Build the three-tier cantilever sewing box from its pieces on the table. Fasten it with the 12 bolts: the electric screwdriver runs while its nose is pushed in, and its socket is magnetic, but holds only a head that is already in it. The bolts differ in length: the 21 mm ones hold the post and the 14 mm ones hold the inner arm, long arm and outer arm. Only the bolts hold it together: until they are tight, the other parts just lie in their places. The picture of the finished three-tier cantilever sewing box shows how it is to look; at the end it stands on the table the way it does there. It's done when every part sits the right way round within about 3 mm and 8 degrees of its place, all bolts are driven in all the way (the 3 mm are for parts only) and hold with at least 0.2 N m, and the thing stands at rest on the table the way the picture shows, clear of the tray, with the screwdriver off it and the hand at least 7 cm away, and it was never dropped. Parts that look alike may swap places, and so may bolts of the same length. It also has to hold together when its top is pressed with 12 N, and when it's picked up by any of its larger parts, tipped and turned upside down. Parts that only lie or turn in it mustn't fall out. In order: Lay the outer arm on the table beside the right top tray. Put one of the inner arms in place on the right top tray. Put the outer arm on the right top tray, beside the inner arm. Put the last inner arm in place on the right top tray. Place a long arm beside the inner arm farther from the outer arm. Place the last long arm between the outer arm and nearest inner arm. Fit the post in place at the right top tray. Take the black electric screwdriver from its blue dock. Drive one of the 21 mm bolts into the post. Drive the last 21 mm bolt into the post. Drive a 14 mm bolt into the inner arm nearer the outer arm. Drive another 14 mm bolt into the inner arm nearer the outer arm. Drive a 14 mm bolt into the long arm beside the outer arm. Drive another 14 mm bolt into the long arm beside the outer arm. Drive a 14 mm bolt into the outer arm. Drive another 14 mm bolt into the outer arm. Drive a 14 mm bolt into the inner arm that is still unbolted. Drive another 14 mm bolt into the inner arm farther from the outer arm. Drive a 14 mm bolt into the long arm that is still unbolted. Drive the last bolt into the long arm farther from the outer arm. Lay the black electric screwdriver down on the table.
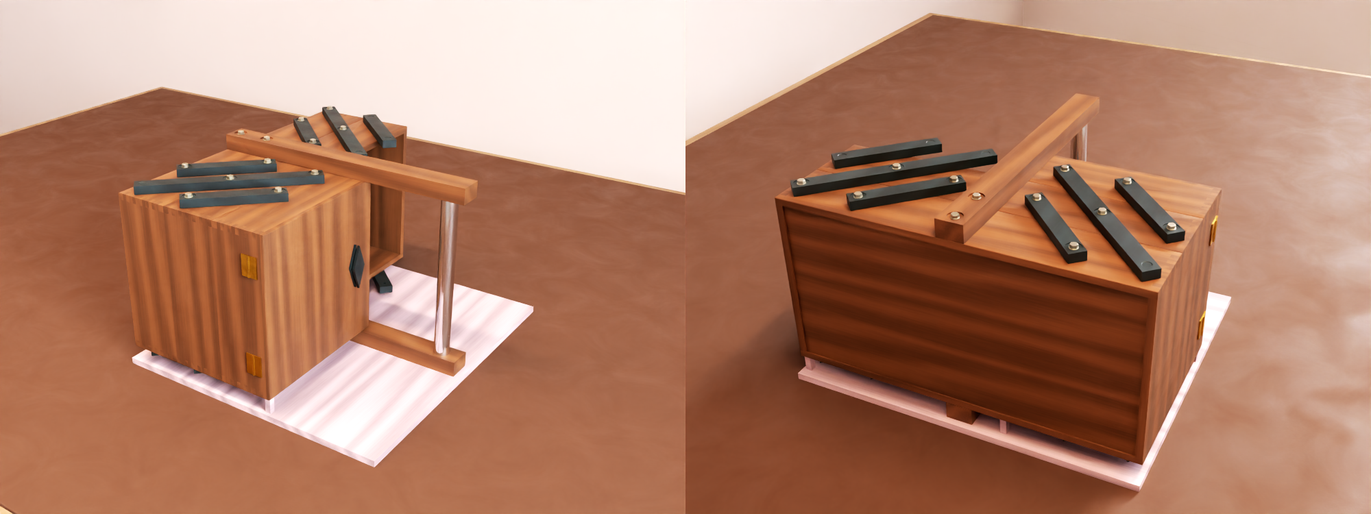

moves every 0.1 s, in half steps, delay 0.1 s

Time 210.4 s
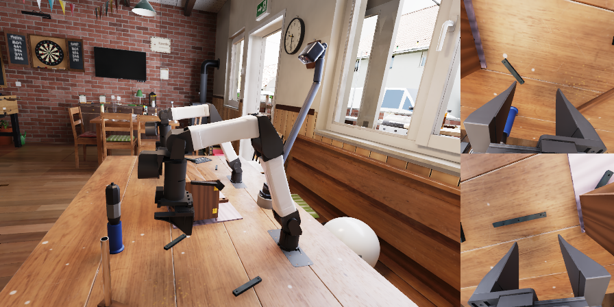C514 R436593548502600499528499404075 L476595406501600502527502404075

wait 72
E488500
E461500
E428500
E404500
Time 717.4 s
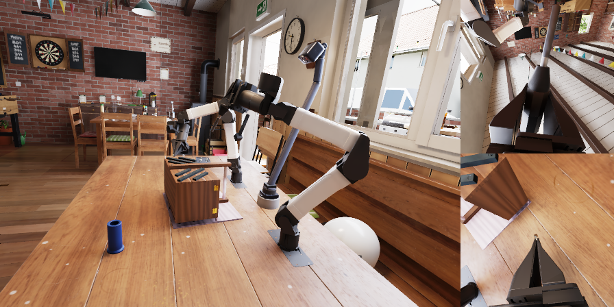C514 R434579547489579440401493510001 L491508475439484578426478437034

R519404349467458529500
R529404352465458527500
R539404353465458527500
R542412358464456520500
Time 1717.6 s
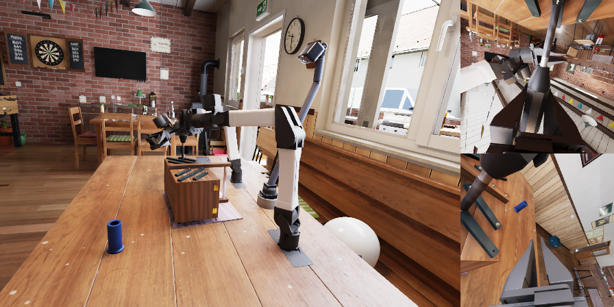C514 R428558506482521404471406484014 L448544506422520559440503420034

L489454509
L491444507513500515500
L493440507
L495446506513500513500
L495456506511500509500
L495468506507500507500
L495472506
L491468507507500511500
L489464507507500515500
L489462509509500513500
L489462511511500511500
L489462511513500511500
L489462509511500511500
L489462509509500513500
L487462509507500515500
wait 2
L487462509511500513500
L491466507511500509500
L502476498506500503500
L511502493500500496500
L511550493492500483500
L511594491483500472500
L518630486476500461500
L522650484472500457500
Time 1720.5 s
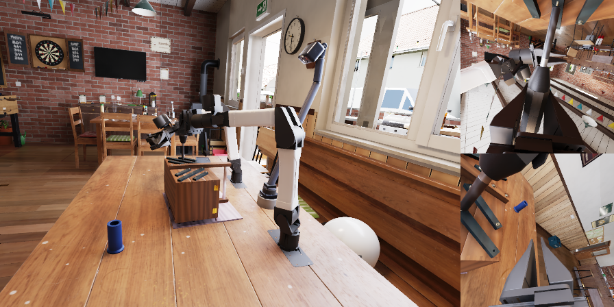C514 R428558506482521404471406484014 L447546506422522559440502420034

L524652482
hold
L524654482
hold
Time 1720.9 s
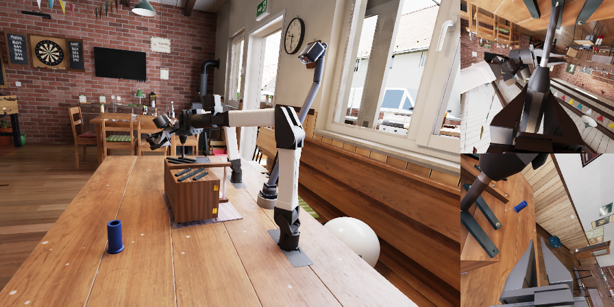C514 R428558506482521404471406484014 L447546506422522559440502420034

L524652482
hold
hold
L524652482
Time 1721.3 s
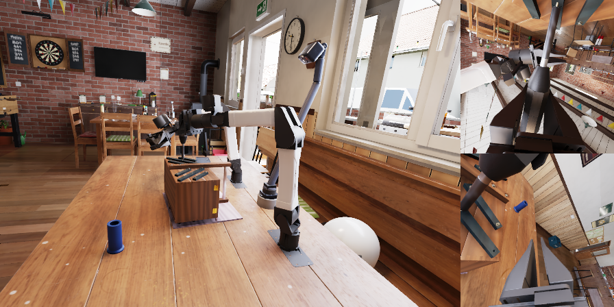C514 R428558506482521404471406484014 L447546506422522559440502420034

hold
hold
L524652482472500455500
L524648484472500457500
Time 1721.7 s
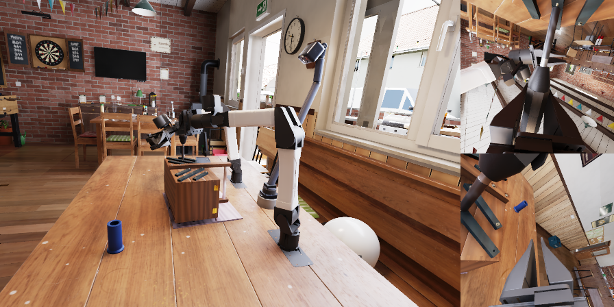C514 R428558506482521404471406484014 L447546506422522559440502420034

L521640486474500459500
L519634488476500461500
hold
hold
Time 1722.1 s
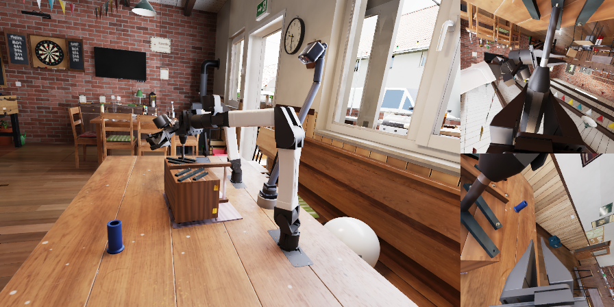C514 R428558506482521404471406484014 L447546506422522559440503420034

hold
hold
hold
hold
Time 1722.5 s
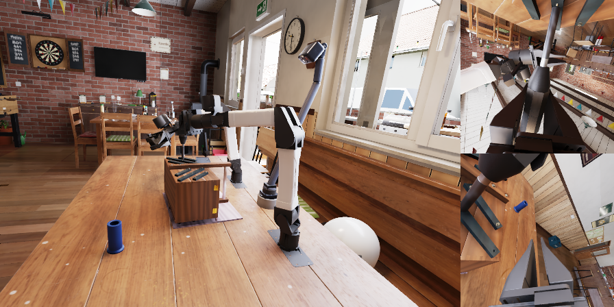C514 R428558506482521404471406484014 L447546506422522559440503420034

hold
hold
hold
hold
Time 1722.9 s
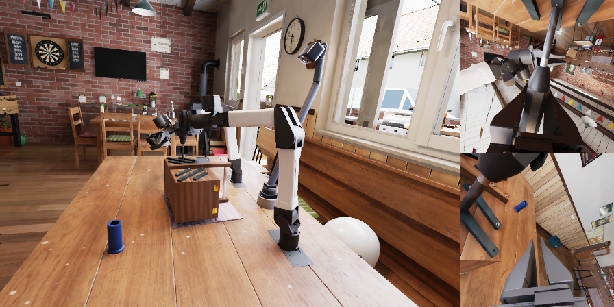C514 R428558506482521404471406484014 L447546506422522559440503420034

hold
hold
hold
hold
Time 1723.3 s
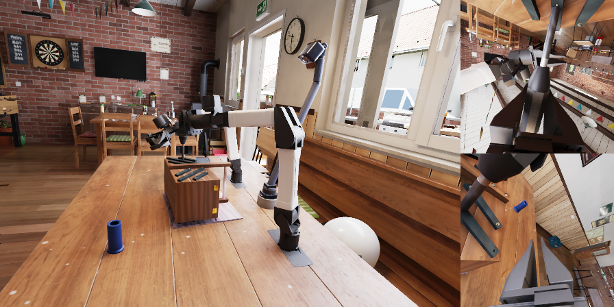C514 R428558506482521404471406484014 L447546506422523559440503420034

hold
R489518507502504498508 L520634486476498461500
R488514523505512490500 L522646480474498457500
R481514546508524479500 L522654476472498455500
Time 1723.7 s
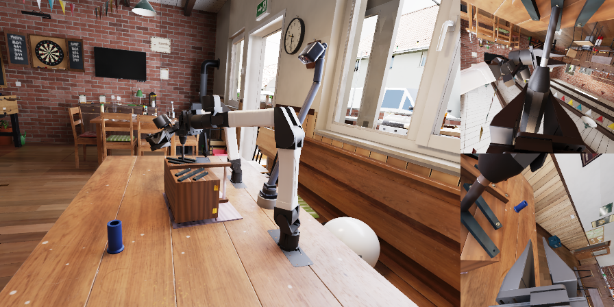C514 R428558506482521404471406484022 L447546506422523559440503420034

R469528573513536467500 L522658476
R462542599517546455500 L522658478470498455500
R462550615519552450500 L522658478
R468556621520556446500 L522658478
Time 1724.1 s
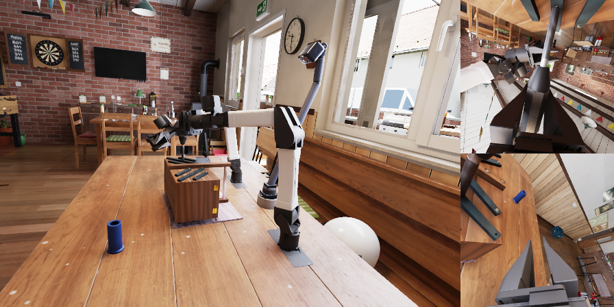C514 R422562517470529409457411486022 L447547506422523558441503420034

R475562626518556443500
R479564629518558441500 L522658478
R479564631516556441500
R478564637516558443500 L524658478470498455500
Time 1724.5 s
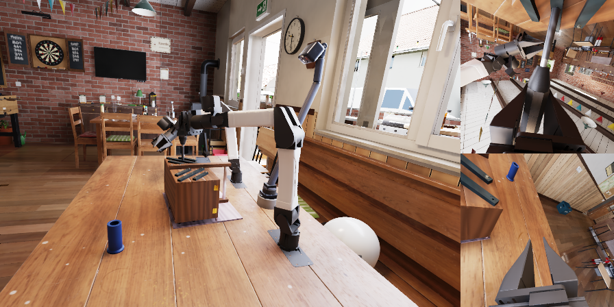C514 R416570535456543421436423493022 L447547506422523558441503420034

R484562641514556443500 L522658478
R490558644514556445500
R498556644513556447500
R504554643513556449500 L522658478
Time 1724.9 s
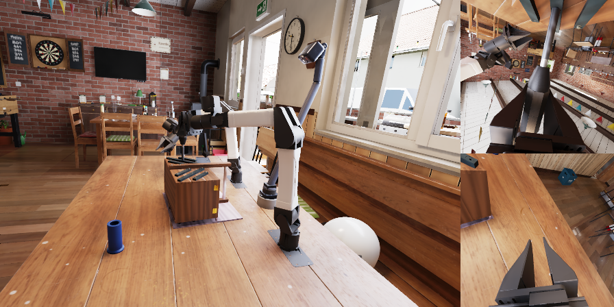C514 R414577554449557436421439508022 L447547506422523558441503420034

R510558644511554449500
R518558644511554447500 L524658478
R521556647509554449500
R527552647509554449500 L524660478
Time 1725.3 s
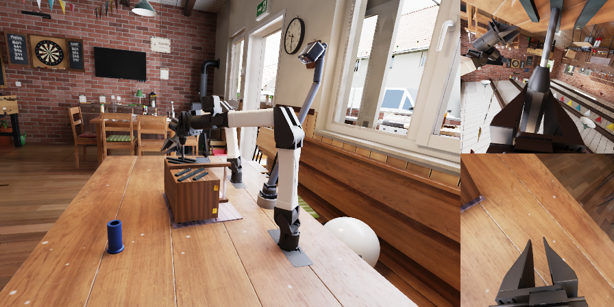C514 R416583574447570452415454525022 L447547506422523558441503419034

R538550644509552449500
R546550643507552448500 L524660478468500455500
R552552642507552450500
R560554643505552450500 L526660479
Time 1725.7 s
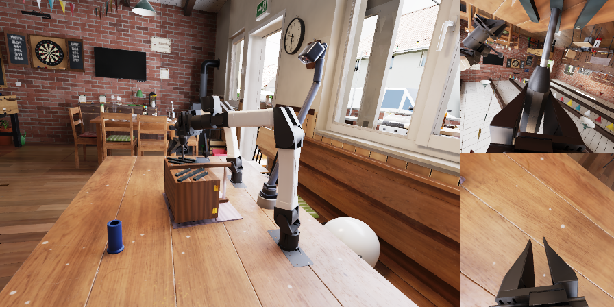C514 R420588594452581467416468544022 L447547506422523558441503419034

R564554641505550452500
R568552641505550452500
R572548640505548454500
R579544639504548456500 L522648480472500459500
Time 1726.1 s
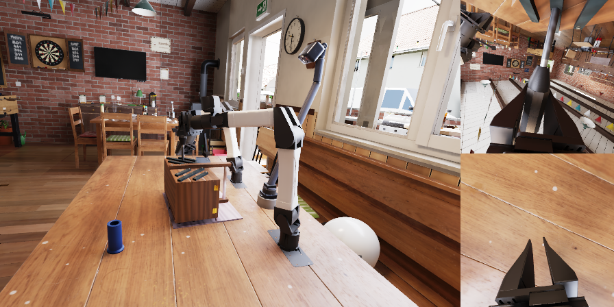C514 R428594614461590479424481562022 L447547506422523558441503419034

R583540633504548458500 L511606487481500470500
R587538631506548460500 L501560492492500483500
R592538628506546462500 L494512497500500498500
R594536628508546465500 L490478501507500507500
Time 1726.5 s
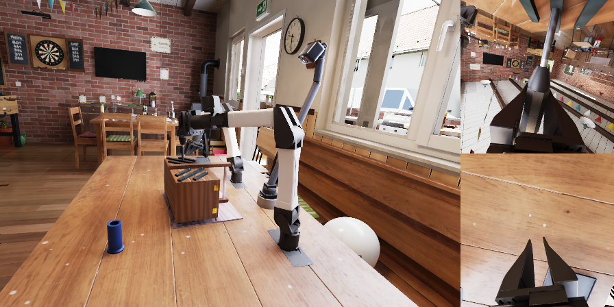C514 R439599633471595489436490576022 L447547506422523558441504419034

R598534628508546465500 L490472503507500509500
R600532627507546467500
R604530625509544469500 L490478503
R606528625511544471500
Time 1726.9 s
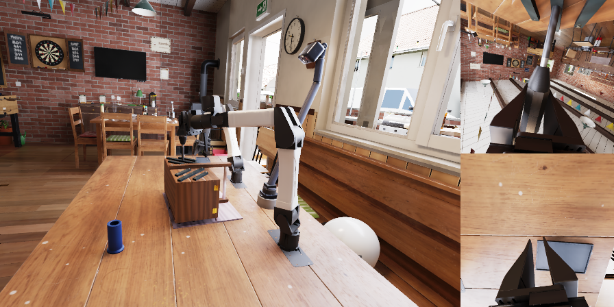C514 R451602650482598498452493587022 L447546505422522558441504419034

R608528627513544475500
R602532623514542477500
R593544600510536481500
R573554572506528484500
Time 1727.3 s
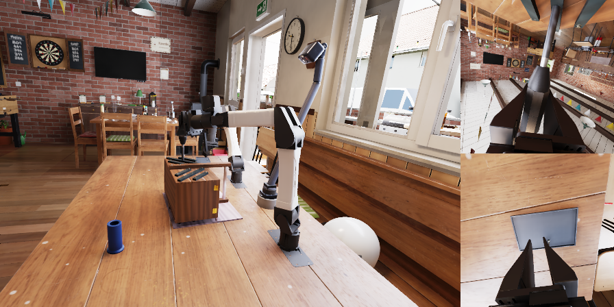C514 R465605666492599506469492595022 L447546505422522558441504419034

R548560547
R525558531
R510554517500506496500
R505550507
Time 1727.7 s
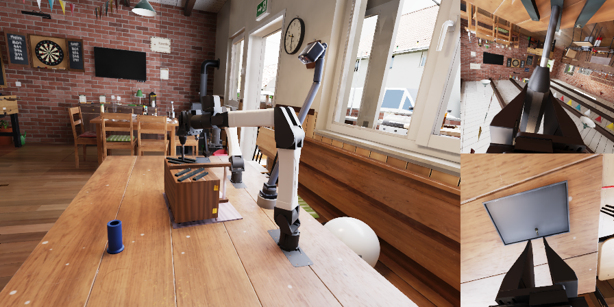C514 R471610671495600508474491596022 L447546505422522558441504419034

R506544503
hold
R506530501
hold
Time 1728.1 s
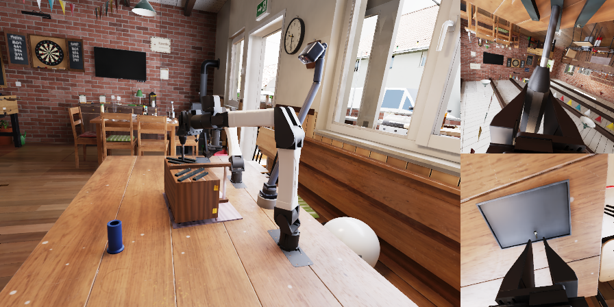C514 R471612672496600508474491596022 L447546505422522558441504419034

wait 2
L496420500516500522500
L505326494532500545500
L513274491540500558500
L517250490544502565500
L519238490546502567500
L521230488547502569500
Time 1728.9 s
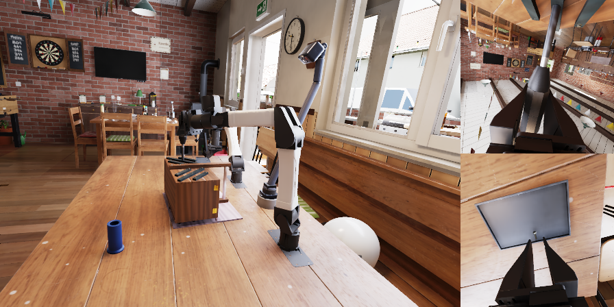C514 R471612672495600508474491596022 L447545505421521558441505419034

L521228488
L521230490
hold
hold
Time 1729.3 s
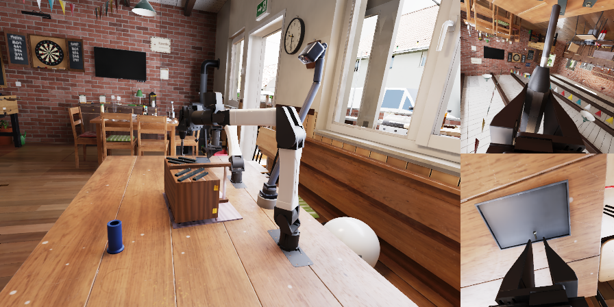C514 R471612672495600508474491596022 L447534505420509559441505419034

L517364490522502536500
L511434493510500519500
L509458495505500511500
L509460495
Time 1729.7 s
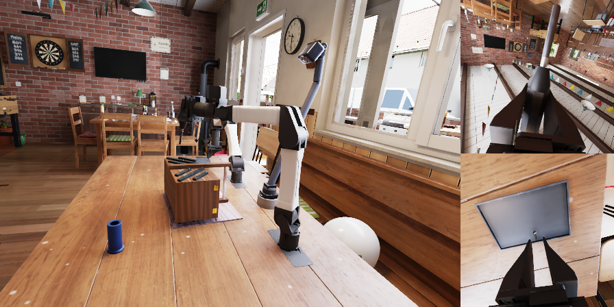C514 R471612672495600508474491596022 L447528505420503559441504420034

hold
hold
L504444496
hold
